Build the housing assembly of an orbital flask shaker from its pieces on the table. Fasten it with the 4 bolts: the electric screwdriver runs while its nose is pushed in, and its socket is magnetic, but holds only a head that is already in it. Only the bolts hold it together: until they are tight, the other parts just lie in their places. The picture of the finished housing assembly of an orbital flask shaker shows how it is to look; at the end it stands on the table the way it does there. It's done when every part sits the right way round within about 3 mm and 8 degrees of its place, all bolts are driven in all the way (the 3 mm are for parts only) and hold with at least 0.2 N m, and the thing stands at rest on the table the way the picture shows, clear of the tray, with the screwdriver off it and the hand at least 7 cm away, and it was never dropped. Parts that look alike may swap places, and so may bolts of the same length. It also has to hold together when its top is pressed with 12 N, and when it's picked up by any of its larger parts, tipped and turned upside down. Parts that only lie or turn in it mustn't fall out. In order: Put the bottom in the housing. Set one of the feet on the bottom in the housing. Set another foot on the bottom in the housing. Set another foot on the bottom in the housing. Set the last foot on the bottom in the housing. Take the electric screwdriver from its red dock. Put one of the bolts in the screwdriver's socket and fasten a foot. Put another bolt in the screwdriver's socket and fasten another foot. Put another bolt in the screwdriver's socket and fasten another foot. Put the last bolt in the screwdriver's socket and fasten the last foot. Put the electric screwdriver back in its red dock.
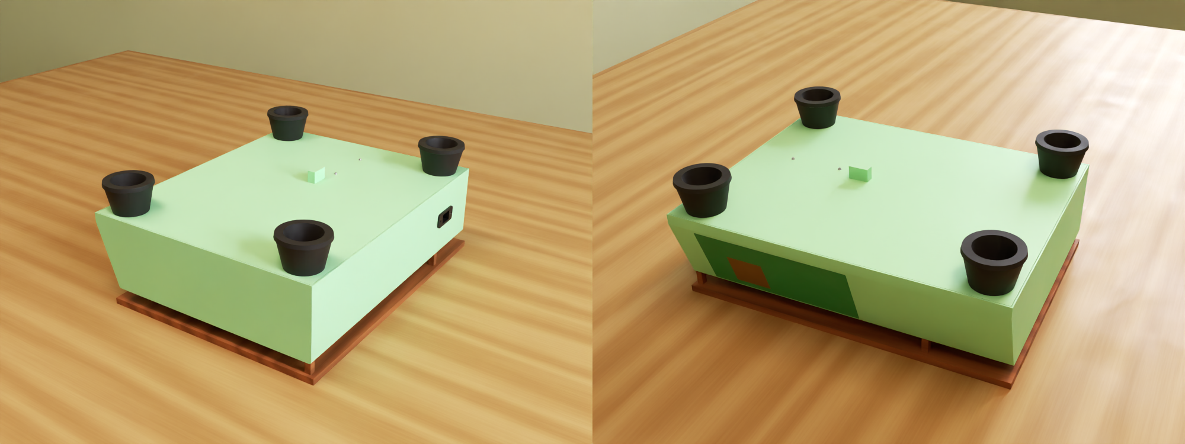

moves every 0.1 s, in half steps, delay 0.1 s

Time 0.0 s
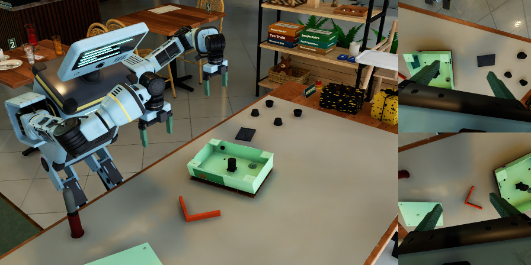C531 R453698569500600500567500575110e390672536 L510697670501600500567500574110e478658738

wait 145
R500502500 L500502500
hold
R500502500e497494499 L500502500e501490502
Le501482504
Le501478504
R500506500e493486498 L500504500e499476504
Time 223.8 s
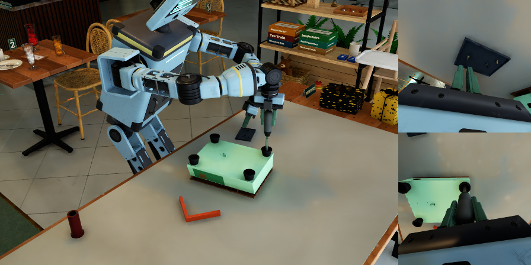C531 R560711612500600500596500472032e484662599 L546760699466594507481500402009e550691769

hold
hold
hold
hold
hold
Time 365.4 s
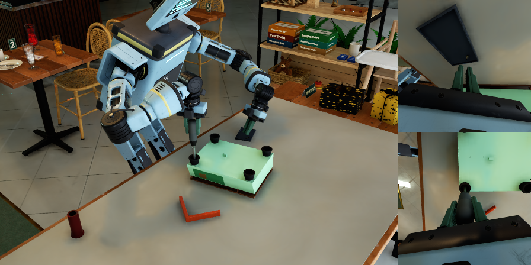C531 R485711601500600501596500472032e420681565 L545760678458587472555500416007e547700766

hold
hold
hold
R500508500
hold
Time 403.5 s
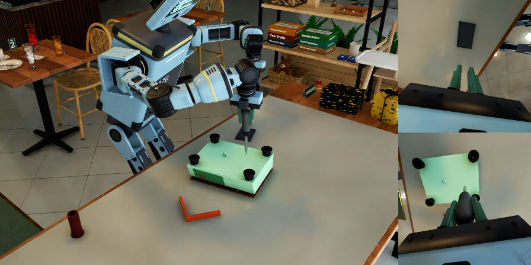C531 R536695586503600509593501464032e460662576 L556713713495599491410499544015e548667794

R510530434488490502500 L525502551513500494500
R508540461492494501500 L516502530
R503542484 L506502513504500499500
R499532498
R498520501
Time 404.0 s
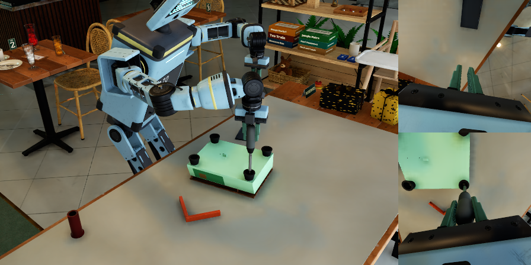C531 R538703571501600500596499472032e462662577 L562714726499600501410499545015e545667800

R501510502
R501506502
R499504504
R499502503
hold
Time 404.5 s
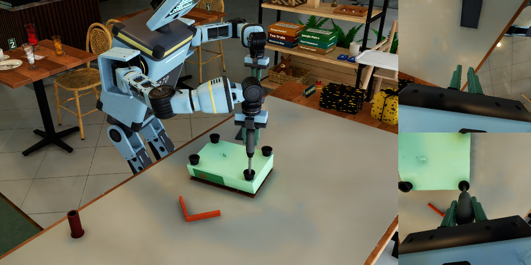C531 R538707571501600500596499472032e461664577 L562714725500600501410499544015e545667800

hold
R501498502
hold
hold
hold
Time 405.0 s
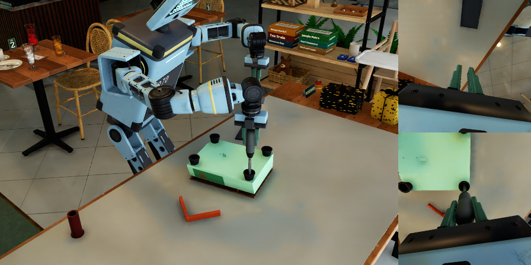C531 R538708571501600500596499472032e461664577 L562714725500600501410499544015e545667800

hold
hold
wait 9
R498498501
R497498503
hold
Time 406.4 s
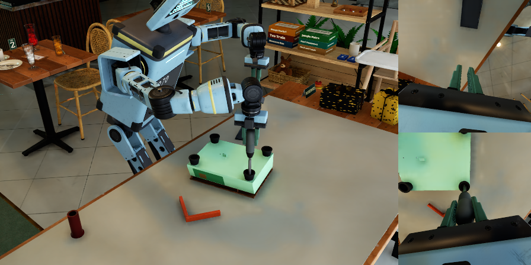C531 R537708571501600500596499472032e461664577 L562714725500600501410499544015e545667800

R499500503
hold
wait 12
R498504501
R498506501
R498508501501500502500
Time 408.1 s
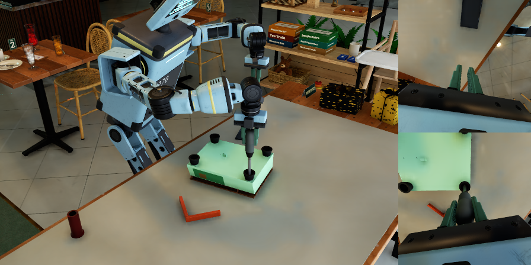C531 R537708572501600500596499472032e460664576 L562714725500600501410499544015e545667800

R500508500
R500508500
R498508501
R498508501
hold
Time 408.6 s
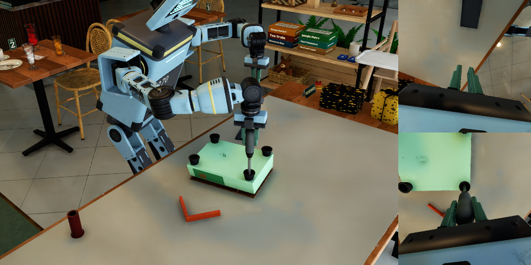C531 R537708572501600499596499472032e460665577 L562714726500600501410499544015e545667800

R500508500
R500510500
hold
hold
hold
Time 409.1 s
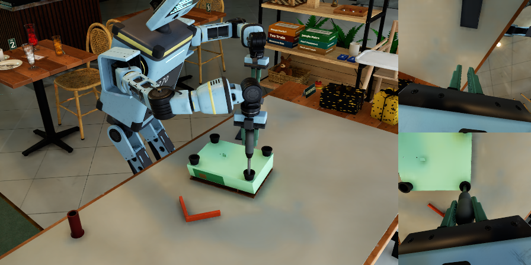C531 R537708572500600500596500472032e461665577 L562714726500600501410499544015e545667800

hold
hold
hold
hold
hold
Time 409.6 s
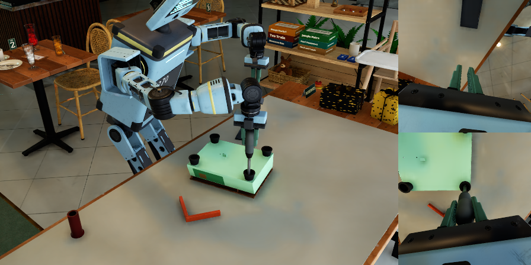C531 R537708572500600500596500472032e461665577 L562714726500600501410499544015e545667800

hold
hold
Re501514502
hold
hold
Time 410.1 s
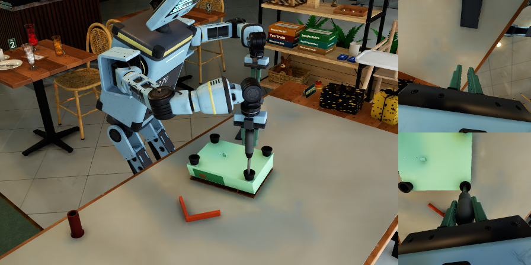C531 R537708572500600500596500472032e461666577 L562714726500600501410499544015e545666800

hold
hold
hold
hold
hold
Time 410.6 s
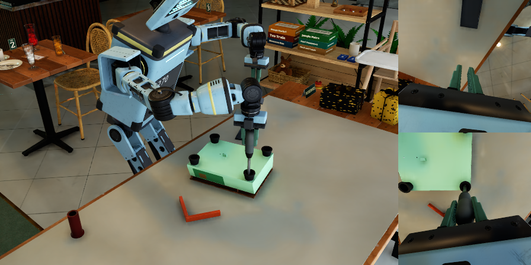C531 R537708572500600500596500472032e461666577 L562714726500600501410499544015e545667800

R503510501
hold
R504510499
hold
hold
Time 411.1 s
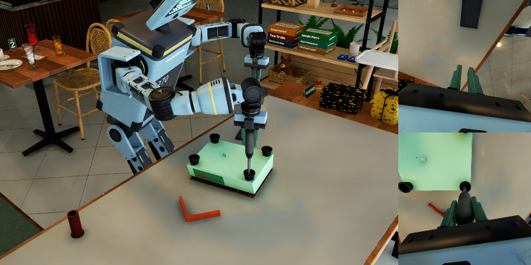C531 R537709572500600500596500472032e461666577 L562714726500600501410499544015e545667800

R503510501
R501510502
hold
hold
R499510498
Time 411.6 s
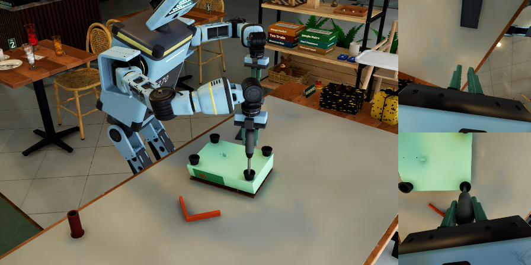C531 R537709572500600499596500472032e461666577 L562714726500600501410499544015e545667800

R499510496
hold
R503510497
R504510499
hold
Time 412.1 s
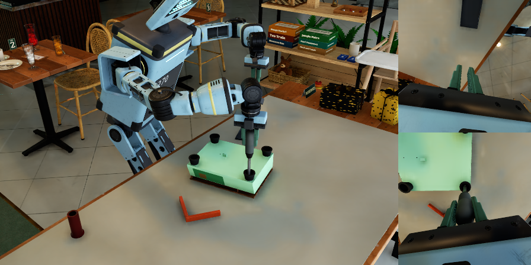C531 R537709572500600500596500472032e461666577 L562714726500600501410499544015e545667800

R503510501
hold
R500510500
hold
hold
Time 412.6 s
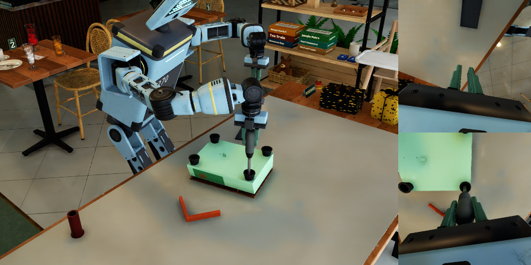C531 R537709572500600500596500472032e461666577 L562714726500600501410499544015e545667800

hold
hold
hold
R501510497
hold
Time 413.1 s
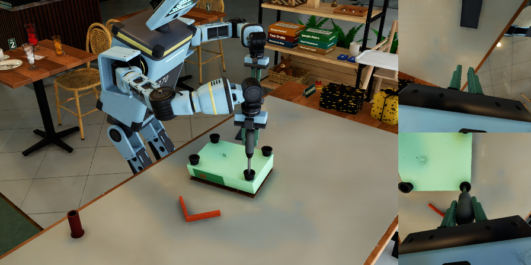C531 R537709572500600499596500472032e461666577 L562714726500600501410499544015e545667800

hold
hold
hold
hold
hold
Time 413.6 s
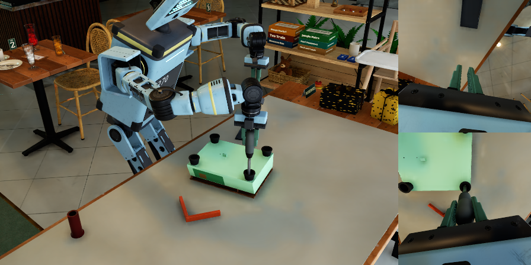C531 R537709572500600500596500472032e461666577 L562714726500600501410499544015e545667800

hold
hold
hold
hold
hold
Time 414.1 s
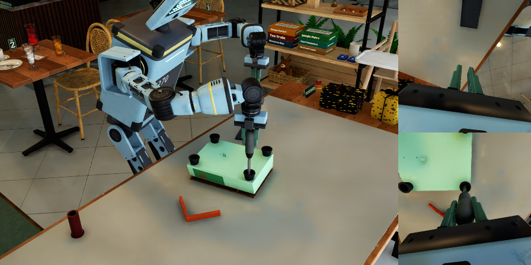C531 R537709572500600500596500472032e461666577 L562714726500600501410499544015e545667800

R504510499
hold
hold
R502510499
hold
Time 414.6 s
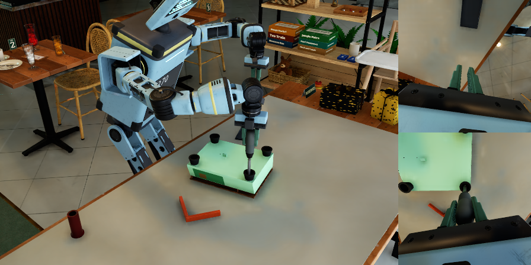C531 R537709572499600500596501472032e462666578 L562714726500600501410499544015e545667800

R500510500
hold
R499510496
R501510496
R503510495
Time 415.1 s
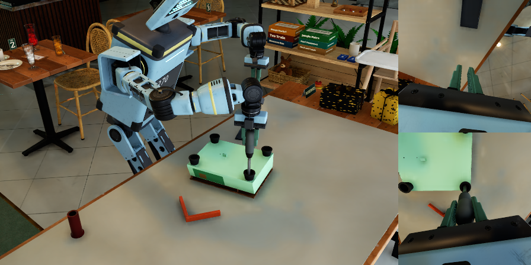C531 R537709572500600500596500472032e461666577 L562714726500600501410499544015e545667800

R504510499
hold
R504510501
hold
R502510499
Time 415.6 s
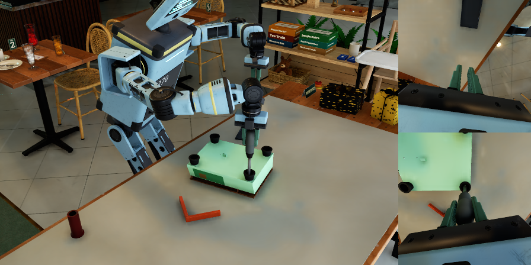C531 R537709572499600500596501472032e462666578 L562714726500600501410499544015e545667800

hold
hold
R501510497
hold
hold
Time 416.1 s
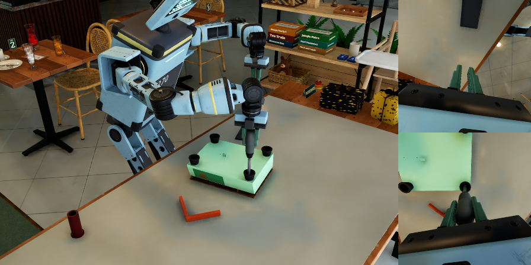C531 R537709572499600500596501472032e462666578 L562714726500600501410499544015e545667800

hold
Re497514499
hold
hold
hold
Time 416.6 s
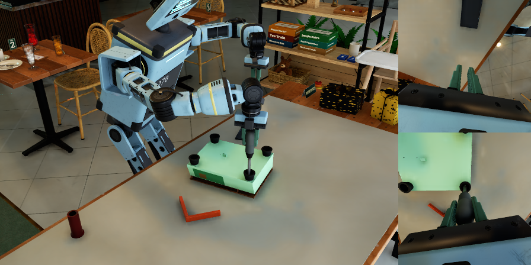C531 R537709572499600500596500472032e462667578 L562714726500600501410499544015e545667800

hold
hold
hold
hold
hold
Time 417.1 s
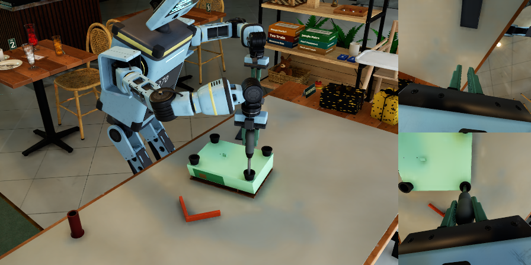C531 R537709572500600500596500472032e462667578 L562714726500600501410499544015e545667800

R504510499
hold
hold
hold
R500510500
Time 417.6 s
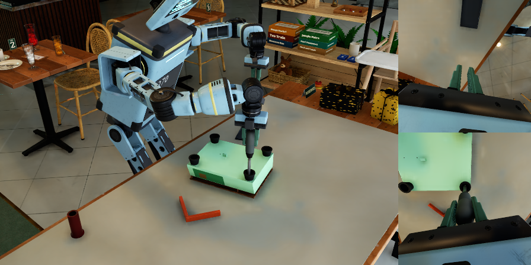C531 R538709572499600500596501472032e462667578 L562714726500600501410499544015e545667800

hold
R501512497
R503512495
R504510494
R505510496
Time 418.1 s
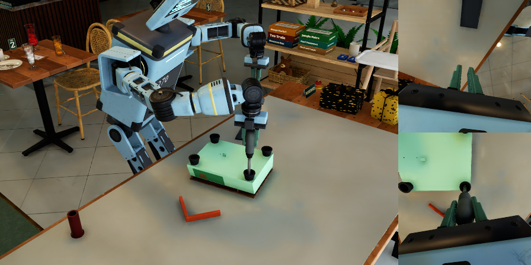C531 R537709571499600500596501472032e462667578 L562714726500600501410499544015e545667800

R504510499
R503510501
R501506502
hold
R498506501
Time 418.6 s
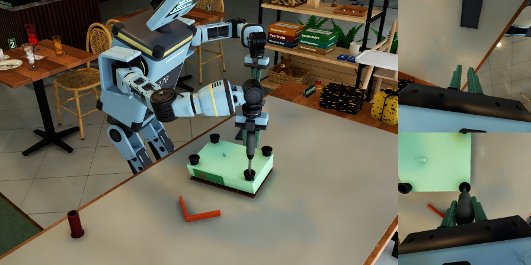C531 R538710572500600500596500472032e462668578 L562714725500600501410499544015e545667800

R499508498
hold
hold
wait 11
R499506498
R499508498
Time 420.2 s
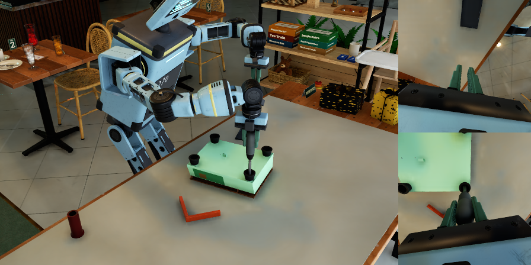C531 R538710572500600500596500472032e462668578 L562714726500600501410499544015e545667800

R499508496
R499508498
hold
R497508499
R497510497
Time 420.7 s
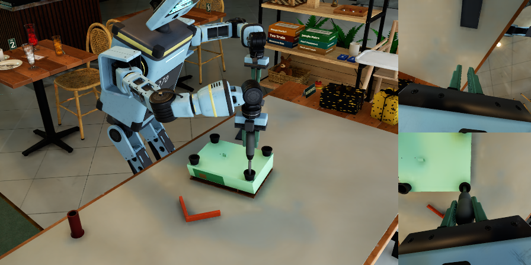C531 R538710572500600500596500472032e462668577 L562714726500600501410499544015e545667800

hold
R500508494
R503508495
R503508497
R502508499
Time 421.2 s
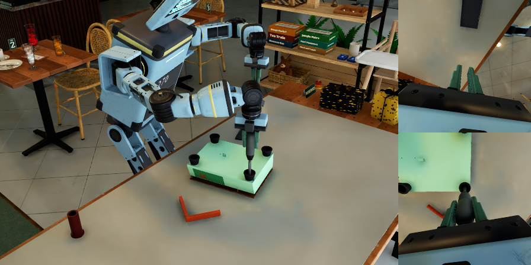C531 R538711571500600501596500472032e462668578 L562714726500600501410499544015e545667800

R501508502
hold
R497508499
hold
R497510497
